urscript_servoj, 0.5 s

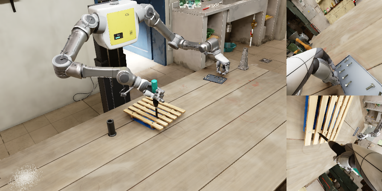R joints 46 59 -59 106 59 -25 -90, 744 -193 192, 93 17 -31, -31 83 -47, 0, tips 25 81 121, 25 81 97, 6 48 80, -12 46 77. L joints 3 42 0 100 32 -65 17, 571 532 38, 0 0 -100, -99 -13 0, 0, tips 18 -39 122, 19 -62 124, 7 -47 80, -11 -43 71. Torso joints 751. Base. Camera 1603 -912 876, -71 50 -50, 61 79 -7
servoj([0.8059, 1.0224, -1.0381, 1.8488, 1.0239, -0.4410, -1.5787]) # right
rq_move(255) # right
set_thumb([0.025, 0.081, 0.121]) # right
set_index([0.025, 0.081, 0.097]) # right
set_middle([0.006, 0.048, 0.080]) # right
set_ring([-0.012, 0.046, 0.077]) # right
servoj([0.0566, 0.7283, -0.0046, 1.7469, 0.5628, -1.1284, 0.2959]) # left
rq_move(255) # left
set_thumb([0.018, -0.039, 0.122]) # left
set_index([0.019, -0.062, 0.124]) # left
set_middle([0.007, -0.047, 0.080]) # left
set_ring([-0.011, -0.043, 0.071]) # left
set_torso([0.751])
set_base([0.000, 0.000, 0.0000])

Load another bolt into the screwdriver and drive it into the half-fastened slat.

servoj([0.8187, 1.0197, -1.0456, 1.8397, 1.0425, -0.4433, -1.5855]) # right
set_thumb([0.028, 0.096, 0.109]) # right
set_index([0.025, 0.076, 0.095]) # right
set_middle([0.005, 0.049, 0.075]) # right
set_ring([-0.012, 0.047, 0.073]) # right
set_index([0.020, -0.062, 0.124]) # left
